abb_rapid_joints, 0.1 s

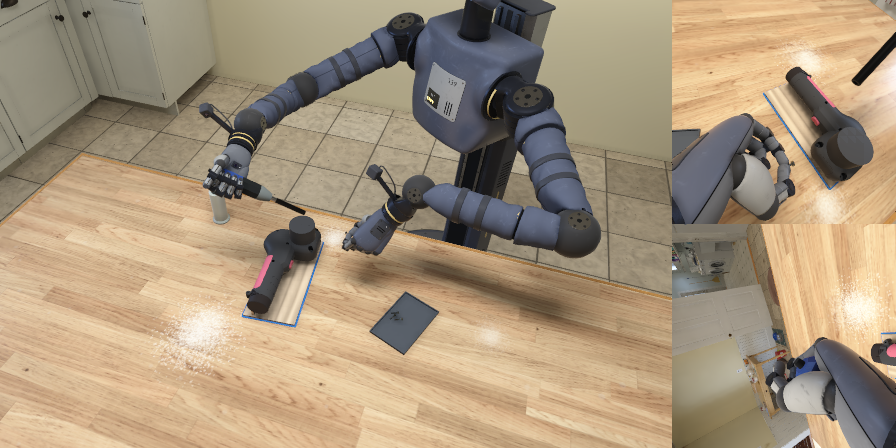R joints 69 14 -56 66 71 -26 132, 760 62 339, 34 87 35, 67 4 -74, 0, tips 37 64 102, 20 37 70, 6 36 70, -9 34 69, -23 32 68. L joints 67 63 -79 125 52 -56 115, 503 146 126, 6 -69 -72, -85 -41 32, 0, tips 17 -39 107, 19 -51 109, 7 -45 63, -10 -43 56, -22 -42 51. Torso joints 626. Base. Camera 992 856 1016, -38 -60 -70, -84 53 0
T_ROB_R: MoveAbsJ [69.3,14.3,-55.7,66.4,71.4,-26.2,132.0], vmax, fine, tool0;
T_ROB_R: g_MoveTo 0.0;
T_ROB_R: Set_thumb [37.2,64.0,102.4];
T_ROB_R: Set_index [19.8,37.2,70.3];
T_ROB_R: Set_middle [5.7,36.1,70.1];
T_ROB_R: Set_ring [-9.3,33.6,68.8];
T_ROB_R: Set_little [-22.7,32.1,67.5];
T_ROB_L: MoveAbsJ [67.0,62.6,-78.6,124.8,51.5,-56.3,115.0], vmax, fine, tool0;
T_ROB_L: g_MoveTo 0.0;
T_ROB_L: Set_thumb [17.3,-39.2,106.5];
T_ROB_L: Set_index [19.1,-50.8,108.7];
T_ROB_L: Set_middle [6.8,-44.9,63.1];
T_ROB_L: Set_ring [-10.2,-43.3,55.9];
T_ROB_L: Set_little [-22.3,-41.8,50.6];
Set_torso [626.2];
Set_base [0.0,0.0,0.0];

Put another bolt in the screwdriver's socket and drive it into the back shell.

T_ROB_R: MoveAbsJ [69.6,14.4,-55.8,66.6,71.1,-26.8,132.7], vmax, fine, tool0;
T_ROB_R: Set_thumb [34.2,74.3,96.2];
T_ROB_R: Set_index [20.1,43.1,53.3];
T_ROB_R: Set_middle [6.3,44.1,51.1];
T_ROB_R: Set_ring [-9.4,41.8,46.8];
T_ROB_R: Set_little [-21.6,38.1,45.5];
T_ROB_L: MoveAbsJ [64.9,62.5,-76.0,128.2,45.2,-61.7,130.7], vmax, fine, tool0;
T_ROB_L: Set_thumb [20.3,-53.5,97.5];
T_ROB_L: Set_index [22.4,-37.3,98.6];
T_ROB_L: Set_middle [6.8,-44.9,63.0];
T_ROB_L: Set_ring [-10.3,-43.5,55.7];
T_ROB_L: Set_little [-22.0,-41.8,50.5];
Set_base [0.1,0.0,0.0];
